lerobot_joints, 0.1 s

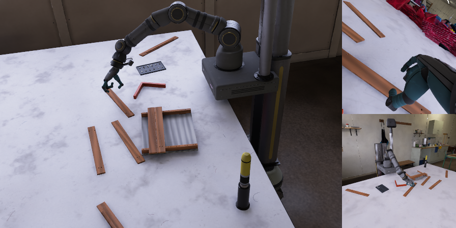R joints 19 58 13 68 37 36 -59, 635 -3 812, -10 24 -97, 93 38 0, 30, tips 13 10 91, 13 69 91, 6 37 62. Torso joints 512. Base. Camera 556 1587 1802, -10 -80 -59, -98 16 -6
{"j1.pos": 19.2, "j2.pos": 58.4, "j3.pos": 13.0, "j4.pos": 68.2, "j5.pos": 37.4, "j6.pos": 36.0, "j7.pos": -59.1, "grip.pos": 38, "thumb_x.pos": 12.9, "thumb_y.pos": 9.8, "thumb_z.pos": 90.7, "index_x.pos": 12.8, "index_y.pos": 69.0, "index_z.pos": 91.2, "middle_x.pos": 5.7, "middle_y.pos": 36.7, "middle_z.pos": 62.3, "t1.pos": 512.0, "forward.pos": 0.0, "left.pos": 0.0, "turn_left.pos": 0.0}

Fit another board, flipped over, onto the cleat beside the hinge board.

{"j1.pos": 19.4, "j2.pos": 60.1, "j3.pos": 14.8, "j4.pos": 71.3, "j5.pos": 39.4, "j6.pos": 31.5, "j7.pos": -62.3, "grip.pos": 38, "thumb_x.pos": 12.9, "thumb_y.pos": 9.3, "thumb_z.pos": 90.3, "index_x.pos": 12.5, "index_y.pos": 69.1, "index_z.pos": 91.2, "middle_x.pos": 5.7, "middle_y.pos": 36.7, "middle_z.pos": 62.4, "t1.pos": 511.9, "forward.pos": 0.2, "left.pos": -0.2, "turn_left.pos": 0.0}
